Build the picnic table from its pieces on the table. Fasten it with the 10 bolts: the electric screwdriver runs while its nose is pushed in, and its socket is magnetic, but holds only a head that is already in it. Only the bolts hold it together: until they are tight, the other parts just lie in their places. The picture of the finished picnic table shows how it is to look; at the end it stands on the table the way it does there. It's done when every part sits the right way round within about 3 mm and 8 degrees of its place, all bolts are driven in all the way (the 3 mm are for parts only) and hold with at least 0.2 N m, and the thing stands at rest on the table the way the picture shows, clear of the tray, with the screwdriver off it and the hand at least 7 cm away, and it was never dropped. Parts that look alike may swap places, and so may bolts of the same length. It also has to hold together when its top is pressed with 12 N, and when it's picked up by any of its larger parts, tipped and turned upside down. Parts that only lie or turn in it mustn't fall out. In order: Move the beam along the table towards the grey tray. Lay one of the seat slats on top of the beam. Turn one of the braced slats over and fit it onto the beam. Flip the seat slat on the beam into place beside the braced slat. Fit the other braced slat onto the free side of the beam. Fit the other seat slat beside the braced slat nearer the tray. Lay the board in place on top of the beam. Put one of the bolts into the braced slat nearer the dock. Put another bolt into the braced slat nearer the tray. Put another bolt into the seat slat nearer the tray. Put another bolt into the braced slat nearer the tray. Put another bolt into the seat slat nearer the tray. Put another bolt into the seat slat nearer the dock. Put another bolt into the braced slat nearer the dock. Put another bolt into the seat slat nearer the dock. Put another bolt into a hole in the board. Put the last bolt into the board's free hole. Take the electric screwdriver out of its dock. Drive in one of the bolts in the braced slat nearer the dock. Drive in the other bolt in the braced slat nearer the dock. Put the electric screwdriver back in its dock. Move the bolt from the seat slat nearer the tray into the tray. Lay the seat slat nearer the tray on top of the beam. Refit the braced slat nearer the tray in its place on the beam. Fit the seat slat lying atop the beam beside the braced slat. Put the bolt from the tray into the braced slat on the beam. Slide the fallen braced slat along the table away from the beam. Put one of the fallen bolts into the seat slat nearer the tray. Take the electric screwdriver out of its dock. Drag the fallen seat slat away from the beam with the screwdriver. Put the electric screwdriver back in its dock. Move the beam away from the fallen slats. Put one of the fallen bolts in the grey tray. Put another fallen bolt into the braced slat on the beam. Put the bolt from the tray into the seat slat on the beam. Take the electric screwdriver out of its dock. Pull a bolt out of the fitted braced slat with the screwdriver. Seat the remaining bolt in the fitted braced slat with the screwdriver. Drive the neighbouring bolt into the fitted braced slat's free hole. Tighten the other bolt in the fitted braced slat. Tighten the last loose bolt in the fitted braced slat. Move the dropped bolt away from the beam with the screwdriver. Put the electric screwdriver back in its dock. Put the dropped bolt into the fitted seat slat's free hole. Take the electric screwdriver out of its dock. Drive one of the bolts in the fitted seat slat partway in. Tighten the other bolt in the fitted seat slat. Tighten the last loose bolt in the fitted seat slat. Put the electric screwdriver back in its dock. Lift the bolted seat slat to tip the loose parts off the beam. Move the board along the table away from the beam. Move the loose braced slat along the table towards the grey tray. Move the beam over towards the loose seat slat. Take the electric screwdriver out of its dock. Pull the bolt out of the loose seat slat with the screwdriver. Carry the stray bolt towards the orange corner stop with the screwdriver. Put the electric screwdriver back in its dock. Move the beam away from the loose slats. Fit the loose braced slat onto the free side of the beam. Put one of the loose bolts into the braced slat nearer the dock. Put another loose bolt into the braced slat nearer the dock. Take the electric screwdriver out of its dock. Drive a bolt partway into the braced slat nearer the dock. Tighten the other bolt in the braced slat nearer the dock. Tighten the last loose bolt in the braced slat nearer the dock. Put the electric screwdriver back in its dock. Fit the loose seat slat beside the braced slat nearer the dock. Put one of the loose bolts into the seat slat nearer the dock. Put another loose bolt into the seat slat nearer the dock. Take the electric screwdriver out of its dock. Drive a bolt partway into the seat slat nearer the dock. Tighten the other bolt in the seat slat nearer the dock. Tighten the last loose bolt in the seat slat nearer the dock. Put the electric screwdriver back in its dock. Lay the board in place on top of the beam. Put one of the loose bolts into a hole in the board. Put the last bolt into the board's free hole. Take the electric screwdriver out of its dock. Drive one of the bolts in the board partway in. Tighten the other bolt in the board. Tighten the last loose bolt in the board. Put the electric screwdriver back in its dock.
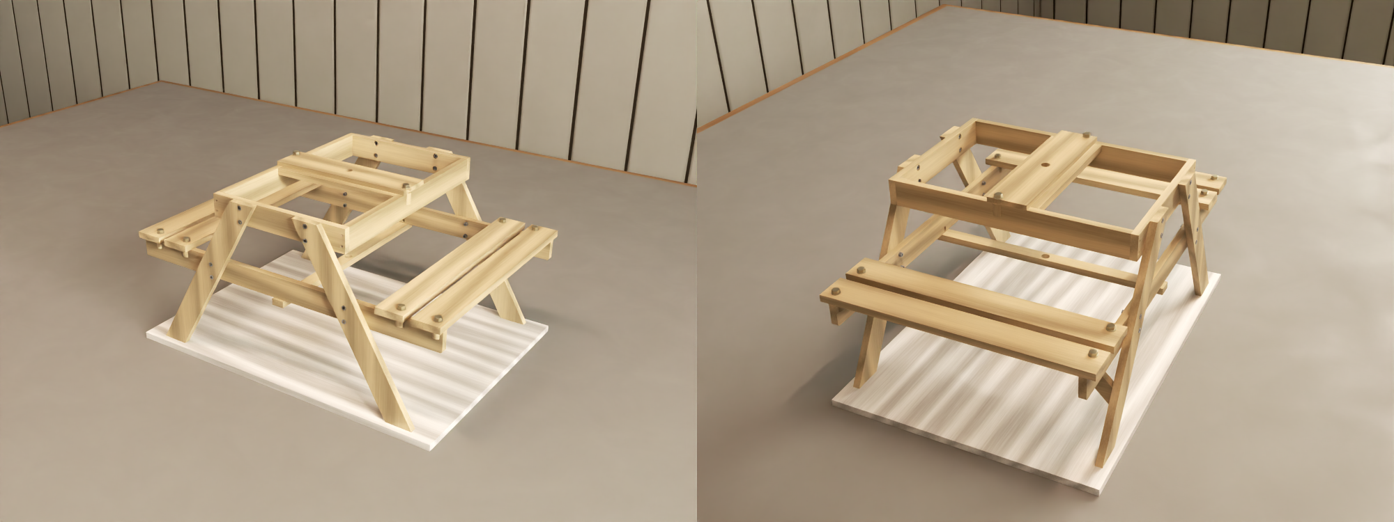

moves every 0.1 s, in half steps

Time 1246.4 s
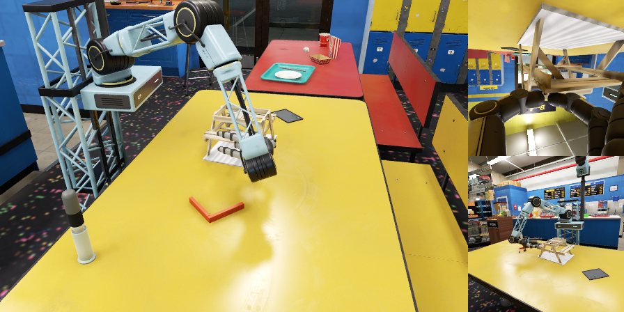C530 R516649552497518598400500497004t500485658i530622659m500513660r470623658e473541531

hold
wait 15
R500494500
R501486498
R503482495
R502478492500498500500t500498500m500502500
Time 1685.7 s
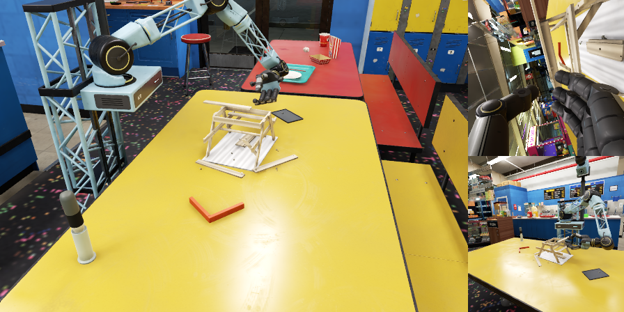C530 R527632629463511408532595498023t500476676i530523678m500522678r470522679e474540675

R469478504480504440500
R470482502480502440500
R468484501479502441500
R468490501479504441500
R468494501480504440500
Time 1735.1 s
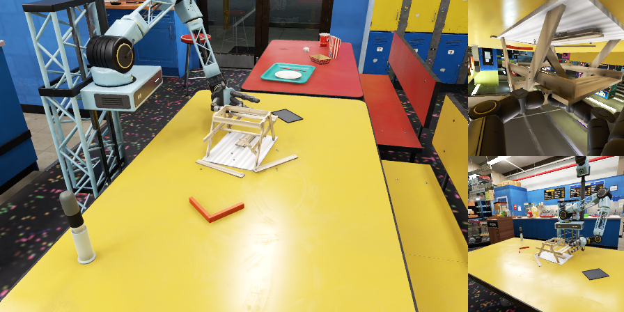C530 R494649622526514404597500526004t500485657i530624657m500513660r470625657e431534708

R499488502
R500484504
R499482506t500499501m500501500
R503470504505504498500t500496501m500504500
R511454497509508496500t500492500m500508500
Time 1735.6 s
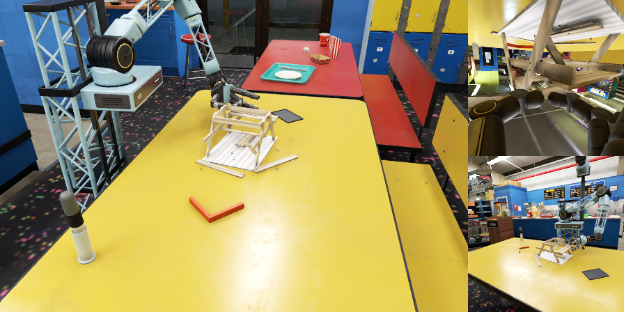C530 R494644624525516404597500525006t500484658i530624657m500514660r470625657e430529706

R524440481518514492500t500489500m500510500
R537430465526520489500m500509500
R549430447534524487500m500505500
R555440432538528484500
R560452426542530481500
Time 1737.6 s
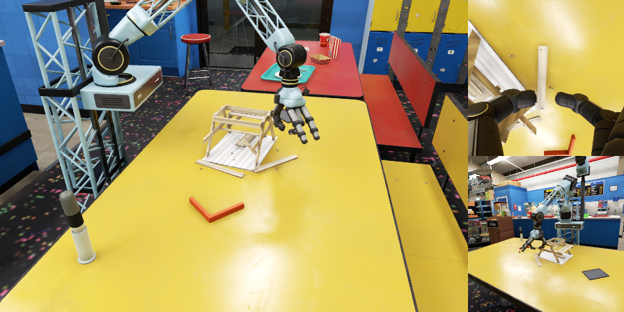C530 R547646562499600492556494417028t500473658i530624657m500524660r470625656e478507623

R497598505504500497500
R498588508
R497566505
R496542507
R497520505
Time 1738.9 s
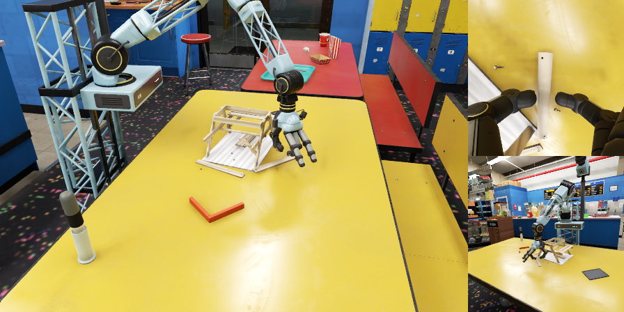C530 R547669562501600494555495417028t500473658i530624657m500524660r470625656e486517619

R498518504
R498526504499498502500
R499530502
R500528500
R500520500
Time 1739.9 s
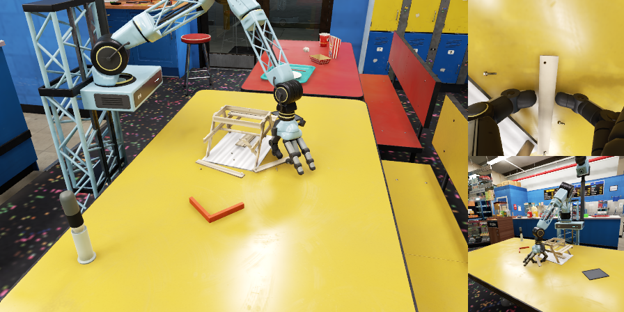C530 R547678563500600494556495417028t500473658i530624657m500524660r470625656e489522618

Rt500506500m500495500
Rt500506500m500495500
Rm500495500
Rt500499500m500499499
Rt500500499i500498502m500496498r500496504
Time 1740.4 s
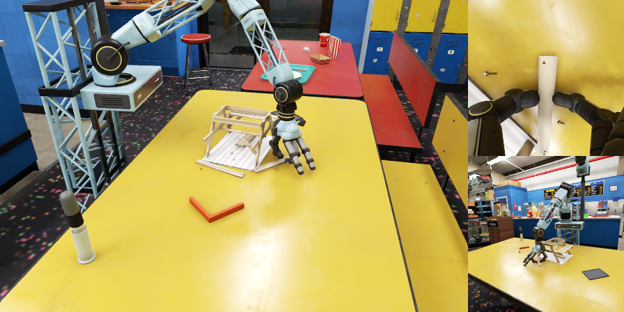C530 R547677563500600494556495417018t500478658i530624657m500520660r470625657e489522618

Rt500502498i500495504m500494497r500493506
Ri500493506m500495498r500493506
Ri500492506r500492506
Ri500492506r500492506
Ri500492506r500492506
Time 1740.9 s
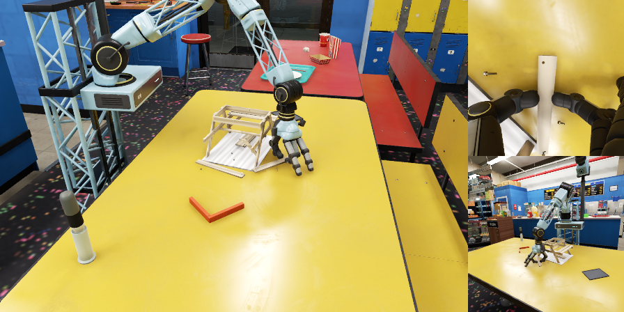C530 R547678563500600494556495417018t500478658i530615664m500519659r470615665e489522618

Ri500493505r500492505
Ri500493505r500492505
Rt500503499i500492505
R502500501i500492505r500494504
R504500502i500492505
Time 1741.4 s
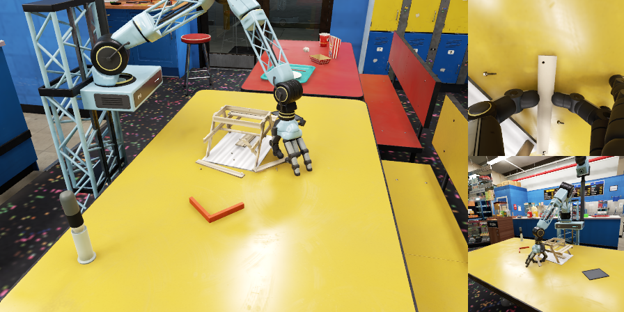C530 R547677563500600494556494417017t500478658i530607670m500518659r470606671e489522618

R506502506i500492504r500496502
R510502507r500498501
R514502512
R518502514r500497501
R523502517
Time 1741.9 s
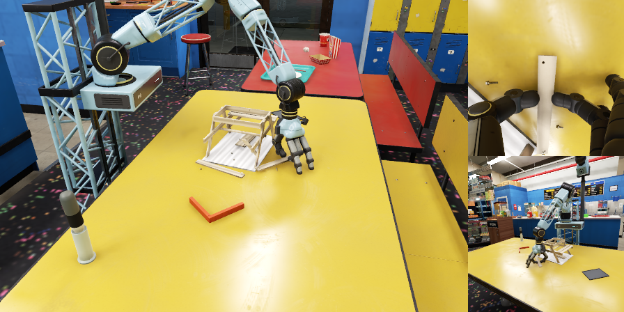C530 R551677565501600493555494417017t500478658i530603672m500518659r470602673e489523620

R530504521r500497501
R532504524
R531502523
R531502523
R534504521
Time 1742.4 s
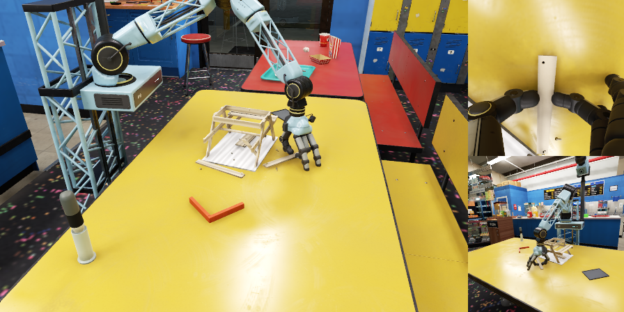C530 R559677571501600493555494417017t500478658i530603672m500518659r470601673e491527623

R534504521
R533504522
R532504521
R528504520
R524504515
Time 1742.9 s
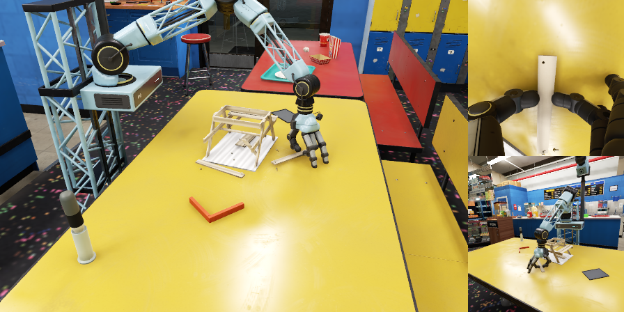C530 R567677576501600493555494417017t500478658i530603672m500518659r470601673e492532626

R518506512
R515506510
R510506507
hold
hold
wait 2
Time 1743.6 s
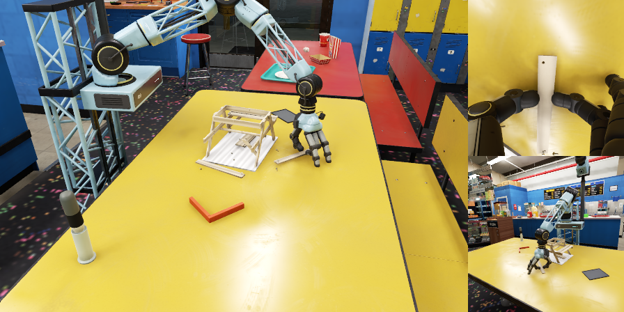C530 R570677577501600493555493417017t500478658i530603672m500518659r470601673e493534627

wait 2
Ri500498502
Rt500501499i500499501m500498499
Rt500499500i500499500m500500501r500499500
Ri500500499m500501500r500499500
R502504501t500499500i500499500r500499500
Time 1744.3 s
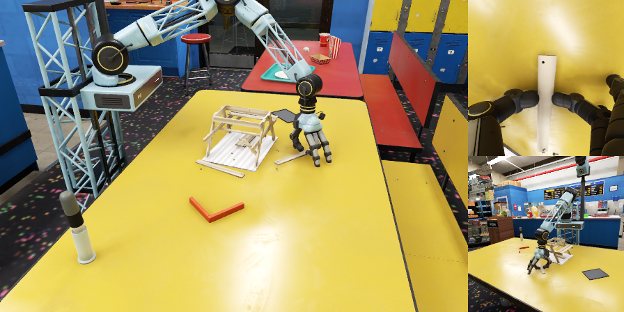C530 R570677578501600493555493417018t500477658i530604671m500519660r470602672e493534627

Rt500498500m500502500r500500501
R502504501t500498500m500503500
Rt500495500i500501500m500505500r500502500
Ri500509495m500505500r500513492
Ri500515491r500516489
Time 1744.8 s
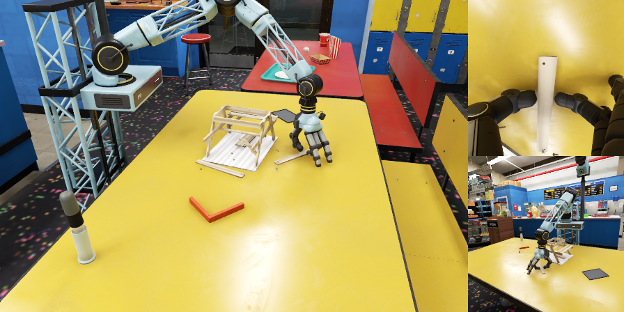C530 R570678578501600493556494417028t500473658i530609668m500524660r470609669e493534627

Ri500515490r500519486
Ri500513490
Ri500506494
R498496499i500503497
R498490499i500501499
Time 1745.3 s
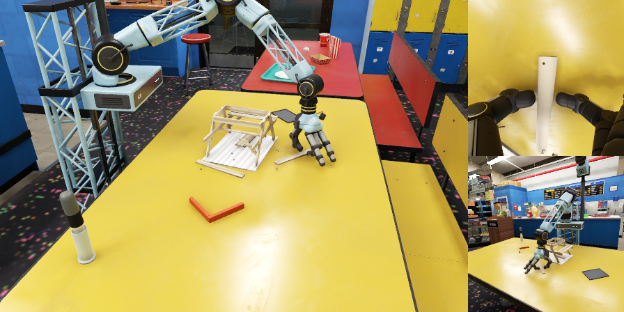C530 R570677578500600494556495417030t500472658i530624658m500525660r470624657e493534626

R500480500
R500468500e491484509
R500462500
R500462500
R501470498
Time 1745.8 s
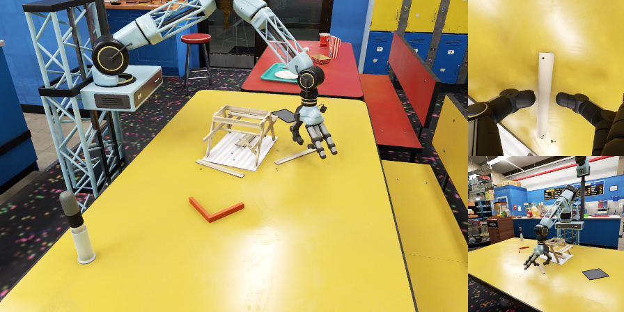C530 R570670578500600494556495417030t500472658i530625657m500525660r470624657e491530628

R500480500
R500490500
R500496500
hold
hold
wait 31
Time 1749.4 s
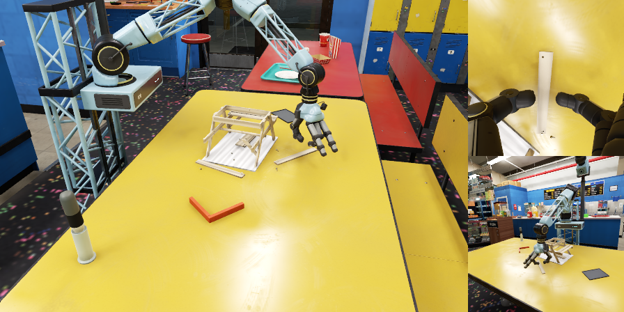C530 R570667578500600494556495417030t500472658i530625657m500525660r470624657e490528628

R498500499500498500500t500503500m500498500
R492500494501494498500t500506500m500494500
R483500484501488498500t500509500m500491500
R473498470504480497500t500511500m500489500
R465498459506470497500t500501499i500499501m500496498r500499501
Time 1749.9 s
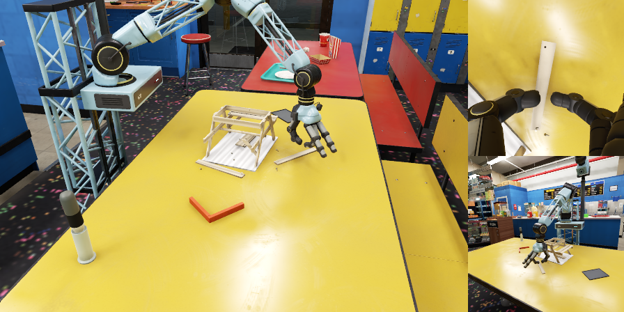C530 R567667574502600495563495423014t500479658i530625657m500517660r470624657e489524624

R454500446509462496500t500506496i500494505m500489494r500496504
R448504440509458496500t500511493i500493506m500481488r500493506
R444504439509456496500t500515492i500492506m500479487r500491507e482460406
R443504438510456494500t500513494i500492506m500485492r500491507
R443502438510456494500t500510496i500492506m500488495r500494504
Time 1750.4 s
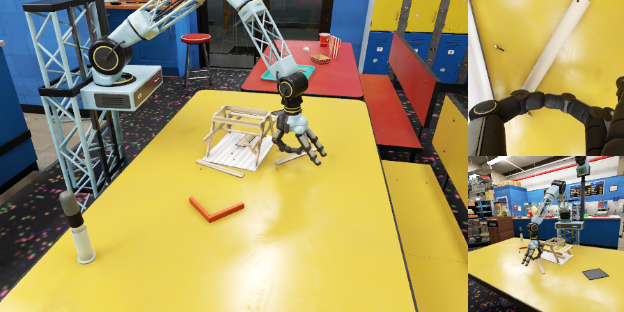C530 R552668558507600506590496457000t500488654i530614665m500505654r470610669e484513599

R443502438509456496500t500497504i500499500m500508507r500502498
R446504444507458495500t500497503i500511491m500507505r500513490
R449508450507462495500i500513490
R462510461506470497500t500499501i500509493
R477512476505480498500i500503497e492506460
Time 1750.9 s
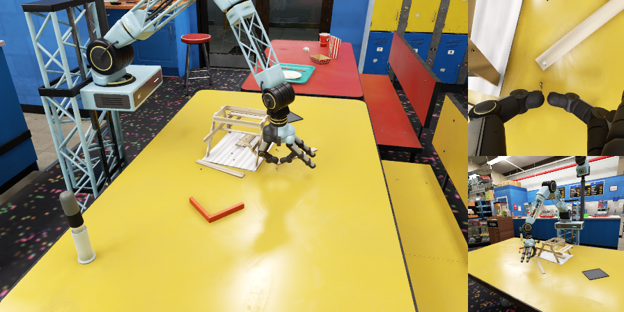C530 R539670545508599515599494490004t500485658i530624658m500512659r470621660e477509575

R487512491503490499500m500501501r500504496
R495508497502496501500i500501499
Rr500503497
R501502498500500500500
R500500500r500503497
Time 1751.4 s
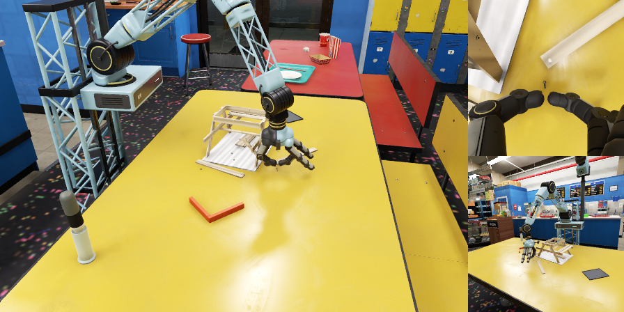C530 R538671544507598516600494493005t500485658i530625657m500513660r470621660e477510573

Rr500503497
hold
Rr500503497
hold
Rr500503497
Rr500503497
Rr500503497
Rr500503497
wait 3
Rr500506495
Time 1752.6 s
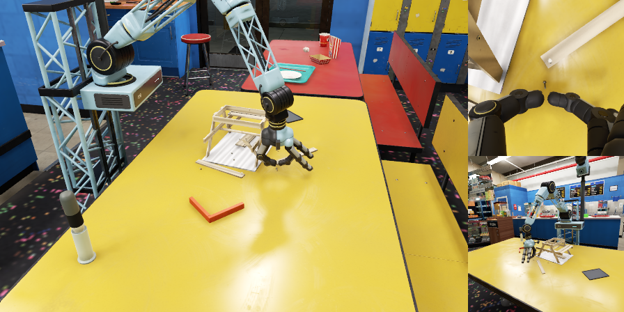C530 R538671544507598516600494493005t500485658i530625657m500513660r470616665e477510573

hold
hold
Rr500505496
Rr500505496
Rr500505496
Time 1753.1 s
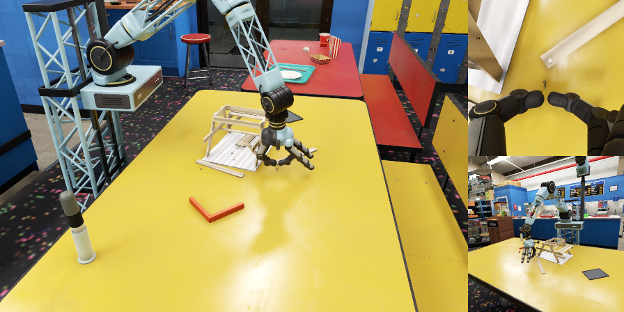C530 R538671544507598516600494493005t500485658i530625657m500513660r470621661e477510573

Rr500504496
hold
Rr500503497
hold
Rr500503497
Rr500504496
hold
Rr500503497
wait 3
Rr500503497
hold
hold
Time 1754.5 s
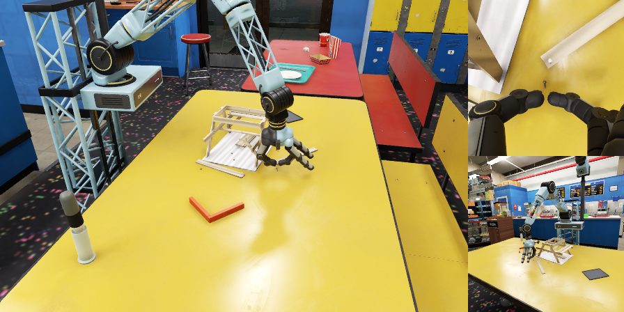C530 R538671544507598516600494493005t500485658i530625657m500513660r470619662e477510573

R499502502500498500500r500503497
R501510507500490500500
R500518513500482500500r500503497
R500524516501482503500r500503497
R500526516501484503500
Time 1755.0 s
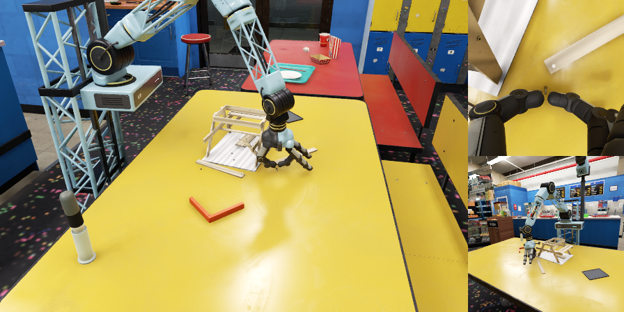C530 R538674546505598517600494503005t500485658i530625657m500513660r470617664e479512572

R500522509
R499512502
Rr500507494
hold
Rr500508493
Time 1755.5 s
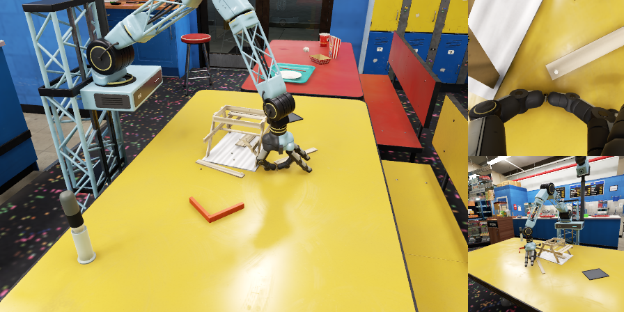C530 R538678547504598517600495507005t500485658i530625657m500513660r470618663e480514571

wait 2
Rr500505495
hold
Rm500499500r500504496
Rt500504500m500496500
Rt500505500m500495500
Rm500495500
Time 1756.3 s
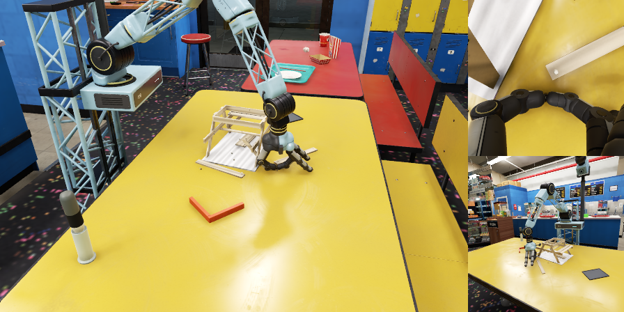C530 R538678548504598517600495507000t500487658i530625657m500510660r470620661e480515571

Rt500500499m500499500
R500498500i500498502m500498499r500503497
R500494500i500497503r500503498
R501488498i500496504
R501484494m500499499r500502498
